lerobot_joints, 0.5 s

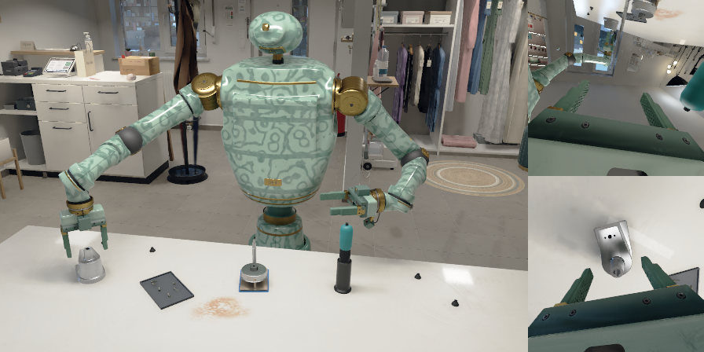R joints 54 48 -43 62 94 -106 -2, 530 -468 92, 0 0 -100, -63 77 -1, 86. L joints -13 45 -1 115 150 -61 104, 363 197 212, 34 -94 0, 94 34 -1, 92. Torso joints 343. Base. Camera 1554 244 735, -92 -18 -35, -19 98 0
{"right_j1.pos": 54.1, "right_j2.pos": 48.0, "right_j3.pos": -43.5, "right_j4.pos": 62.5, "right_j5.pos": 94.1, "right_j6.pos": -106.1, "right_j7.pos": -2.0, "right_grip.pos": 78, "left_j1.pos": -13.3, "left_j2.pos": 45.3, "left_j3.pos": -0.8, "left_j4.pos": 114.8, "left_j5.pos": 150.1, "left_j6.pos": -61.2, "left_j7.pos": 103.7, "left_grip.pos": 84, "t1.pos": 342.6, "forward.pos": 0.0, "left.pos": 0.0, "turn_left.pos": 0.0}

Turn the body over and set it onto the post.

{"right_j1.pos": 51.9, "right_j2.pos": 46.1, "right_j3.pos": -43.3, "right_j4.pos": 58.8, "right_j5.pos": 90.3, "right_j6.pos": -100.2, "right_j7.pos": -6.9, "right_grip.pos": 78, "left_j1.pos": -13.4, "left_j2.pos": 45.3, "left_j3.pos": -0.8, "left_j4.pos": 114.8, "left_j5.pos": 150.1, "left_j6.pos": -61.2, "left_j7.pos": 103.7, "left_grip.pos": 84, "t1.pos": 342.6, "forward.pos": 0.0, "left.pos": -0.2, "turn_left.pos": 0.0}
